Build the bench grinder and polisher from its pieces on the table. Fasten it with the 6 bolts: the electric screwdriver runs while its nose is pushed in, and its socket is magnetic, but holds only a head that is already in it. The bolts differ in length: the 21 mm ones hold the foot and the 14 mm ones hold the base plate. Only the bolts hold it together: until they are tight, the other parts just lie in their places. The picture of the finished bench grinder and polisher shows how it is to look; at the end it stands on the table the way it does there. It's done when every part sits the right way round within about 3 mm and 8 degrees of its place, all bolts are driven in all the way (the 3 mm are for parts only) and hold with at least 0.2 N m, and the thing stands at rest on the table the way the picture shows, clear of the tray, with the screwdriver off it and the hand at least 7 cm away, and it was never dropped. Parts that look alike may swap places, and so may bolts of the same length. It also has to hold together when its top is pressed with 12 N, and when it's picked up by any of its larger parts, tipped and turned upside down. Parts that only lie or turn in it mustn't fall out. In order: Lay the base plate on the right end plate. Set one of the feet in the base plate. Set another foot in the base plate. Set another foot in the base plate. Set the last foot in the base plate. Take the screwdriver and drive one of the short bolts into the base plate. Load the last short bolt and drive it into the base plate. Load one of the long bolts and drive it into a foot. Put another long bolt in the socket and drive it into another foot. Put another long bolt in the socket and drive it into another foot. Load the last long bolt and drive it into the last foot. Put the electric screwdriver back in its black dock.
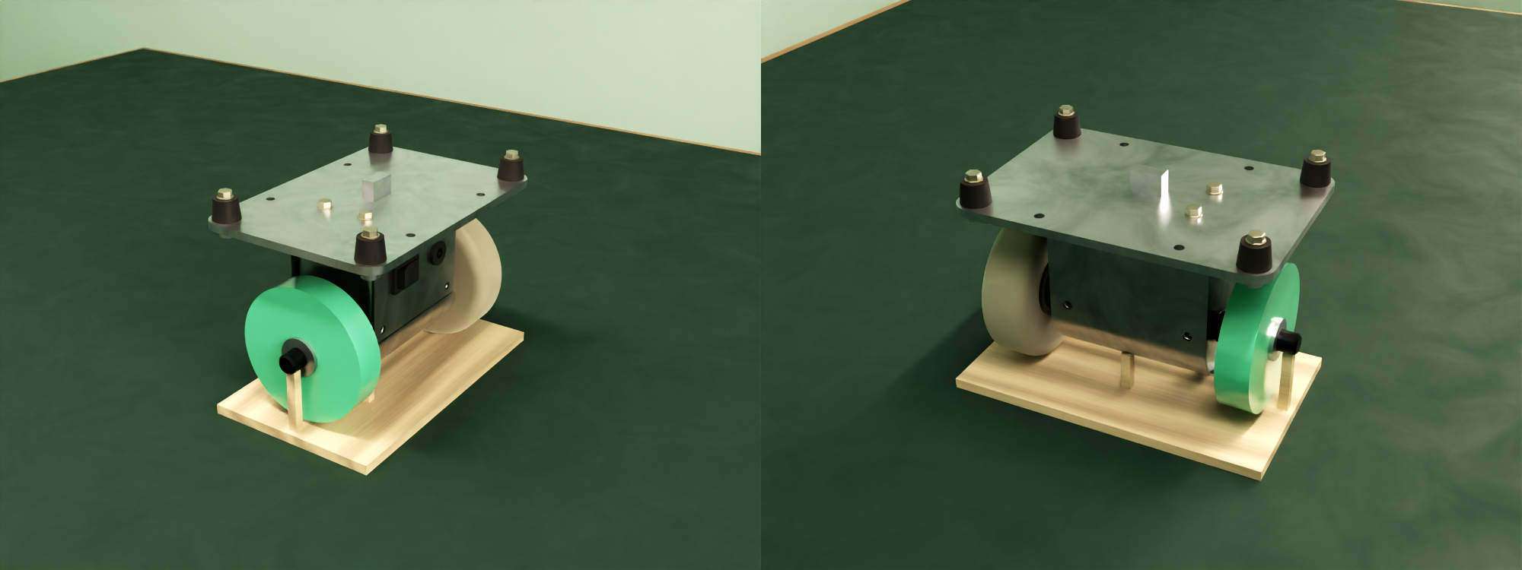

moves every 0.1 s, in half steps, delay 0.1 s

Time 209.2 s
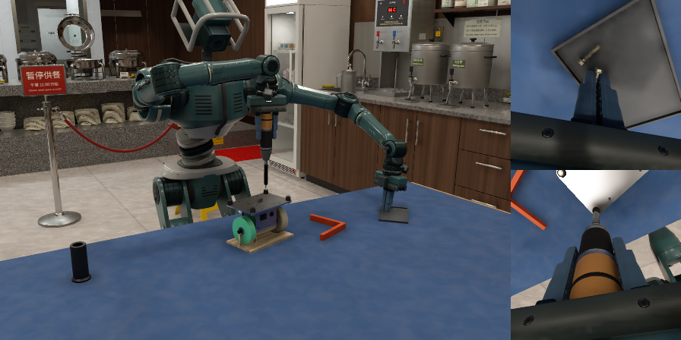C515 R509575617500600500403500475037e442527583 L614647656490599495550500413003e586562719

R500510500
R500510500
R500510500
R500508500
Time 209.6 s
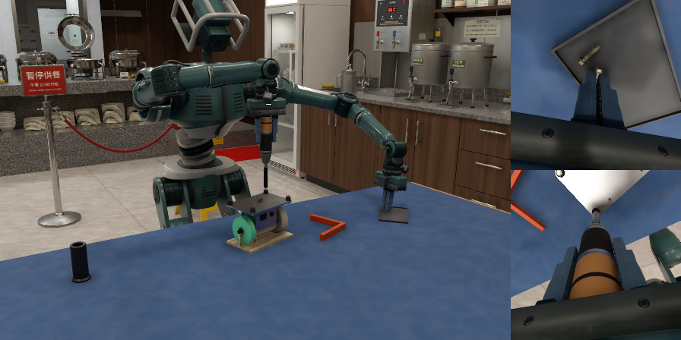C515 R508578617500600500403500474037e442528583 L614647656490599495550500413003e586562719

R500512500
L500500500
hold
hold
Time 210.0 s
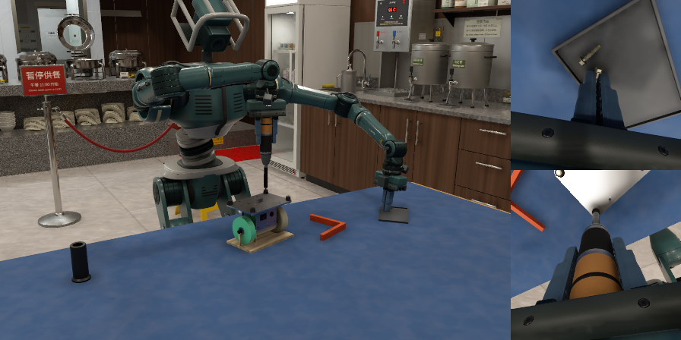C515 R508578617500600500403500475037e442529583 L614647656490599494550500413003e586562719

R500508500
hold
R500508500
R500508500
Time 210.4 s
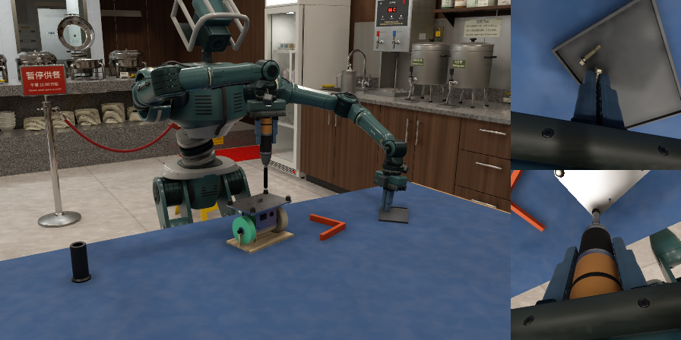C515 R508578617500600500403500475037e442529583 L614647656490599494550500413003e586562719

hold
R500508500
hold
R500508500
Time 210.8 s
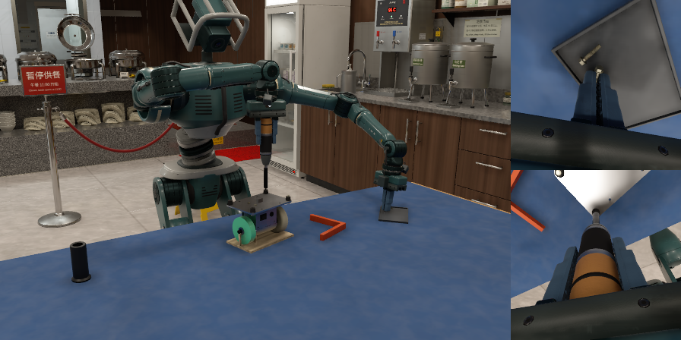C515 R508579617500600500403500475037e442529583 L614647656490599494550500413003e586562719

hold
hold
hold
R500508500
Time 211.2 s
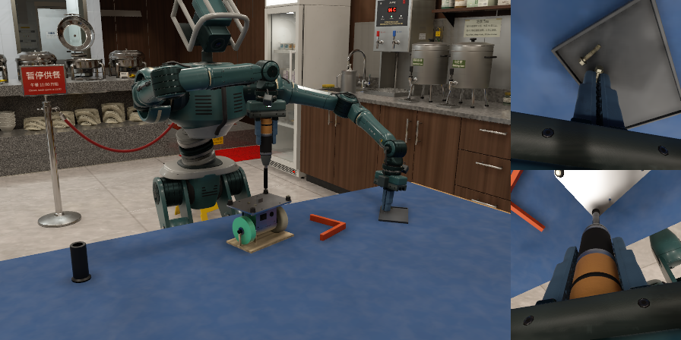C515 R508579617500600500403500475037e442529583 L614647656490599494550500413003e586562719

hold
R500508500
R500510500
hold
